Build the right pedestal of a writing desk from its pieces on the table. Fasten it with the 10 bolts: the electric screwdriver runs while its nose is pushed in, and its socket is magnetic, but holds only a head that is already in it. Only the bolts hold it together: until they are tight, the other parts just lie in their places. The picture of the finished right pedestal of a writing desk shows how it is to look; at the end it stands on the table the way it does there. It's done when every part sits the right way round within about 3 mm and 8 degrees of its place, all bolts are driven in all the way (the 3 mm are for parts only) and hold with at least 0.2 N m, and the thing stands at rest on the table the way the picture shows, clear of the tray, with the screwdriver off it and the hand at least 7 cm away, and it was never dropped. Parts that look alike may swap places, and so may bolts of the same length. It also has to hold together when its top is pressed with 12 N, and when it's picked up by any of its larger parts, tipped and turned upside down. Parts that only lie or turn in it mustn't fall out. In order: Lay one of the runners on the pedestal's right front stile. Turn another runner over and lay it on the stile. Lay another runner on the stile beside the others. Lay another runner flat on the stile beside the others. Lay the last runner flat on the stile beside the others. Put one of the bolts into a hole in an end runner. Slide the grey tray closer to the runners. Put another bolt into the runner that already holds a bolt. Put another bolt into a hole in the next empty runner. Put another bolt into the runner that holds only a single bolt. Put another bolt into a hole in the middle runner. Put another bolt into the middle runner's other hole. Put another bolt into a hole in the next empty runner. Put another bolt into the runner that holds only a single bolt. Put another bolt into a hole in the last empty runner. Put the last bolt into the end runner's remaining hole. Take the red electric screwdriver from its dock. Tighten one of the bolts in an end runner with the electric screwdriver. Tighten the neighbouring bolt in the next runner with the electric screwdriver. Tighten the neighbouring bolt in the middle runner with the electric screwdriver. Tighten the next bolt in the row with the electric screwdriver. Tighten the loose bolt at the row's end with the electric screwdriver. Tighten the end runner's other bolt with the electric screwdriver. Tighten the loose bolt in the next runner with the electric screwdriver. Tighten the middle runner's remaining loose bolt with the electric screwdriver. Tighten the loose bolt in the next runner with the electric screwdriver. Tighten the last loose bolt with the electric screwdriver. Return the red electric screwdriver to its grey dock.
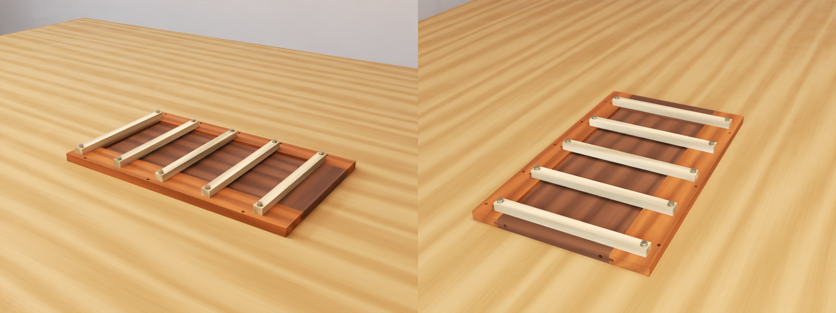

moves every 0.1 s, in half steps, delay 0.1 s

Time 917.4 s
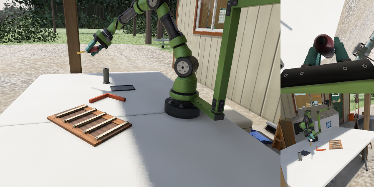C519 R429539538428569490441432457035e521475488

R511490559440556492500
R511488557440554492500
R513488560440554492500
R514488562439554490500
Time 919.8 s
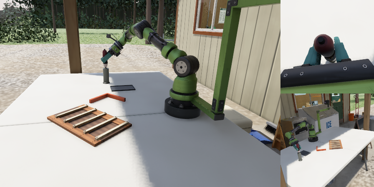C519 R440559578428567483478501598035e505506515

hold
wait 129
R502500500
R502502500
R502504500498500500500
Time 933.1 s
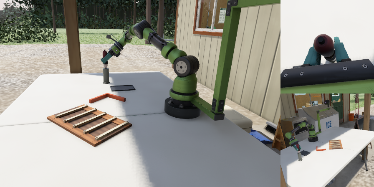C519 R440559578428567483478501598035e505506515

R502504500
R502506500
R502506500
R502508500
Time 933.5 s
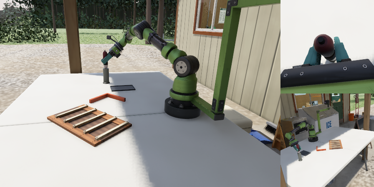C519 R440561578428567483478502598035e505507515

R500510500
R500510500
R500510500
R500508500
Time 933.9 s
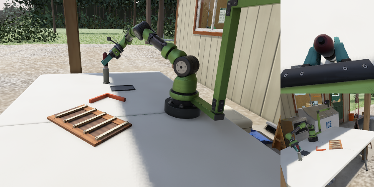C519 R440563578428567483478502598035e504508515

hold
hold
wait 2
Re515492507
hold
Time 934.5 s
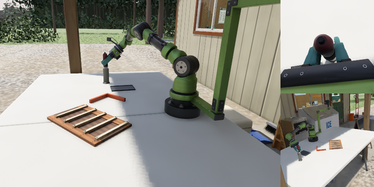C519 R440563578428567482478502598035e504508515

hold
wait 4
R502504500500500500521
hold
hold
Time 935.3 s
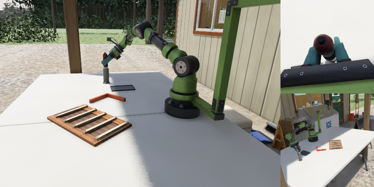C519 R440563578427567482478502598035e506507516

hold
hold
hold
R498498500
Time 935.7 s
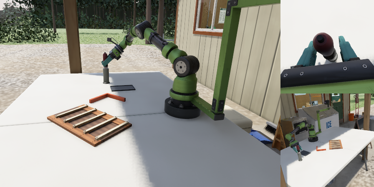C519 R440564578428567482478502598056e506507516

R498490500
R500480500e495496493
R500462500
R498444500
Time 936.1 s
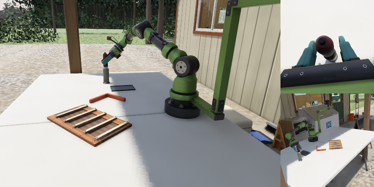C519 R440561578428567482478502598056e506507516

R500428500e504484491
R500418500
R500422500
R502432502
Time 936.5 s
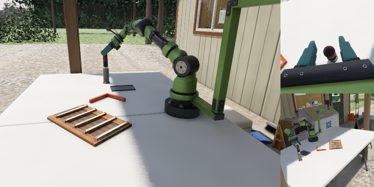C519 R440545578428567482478502598056e507503514

R500450500
R500468500
R500486500
hold
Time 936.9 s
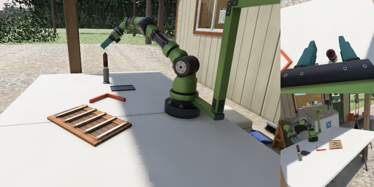C519 R440536578428567483478502598056e509502515

hold
hold
hold
hold
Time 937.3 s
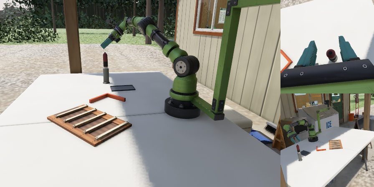C519 R440536578428567482478502598056e509502515

R500500500
hold
hold
hold
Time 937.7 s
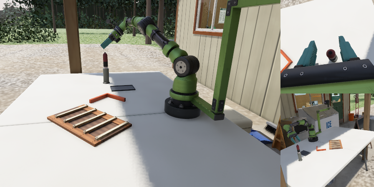C519 R440536578428567482478502598056e509502515

done
